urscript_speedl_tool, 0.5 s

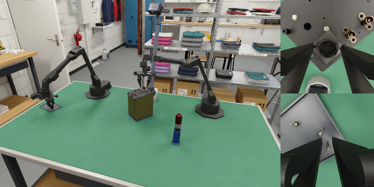R -664 724 1189, 0 100 2, 43 1 -90, 14. L 28 543 1175, -5 97 -25, -98 0 20, 39. Camera 1507, 0 45 89, 100 0 0

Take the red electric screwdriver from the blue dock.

speedl(in_tool([0.000, 0.000, 0.001, 0.00, 0.00, 0.00]), a=5) # right
rq_move(200) # right
speedl(in_tool([0.076, -0.076, -0.054, 0.05, 0.26, -0.21]), a=5) # left
rq_move(84) # left
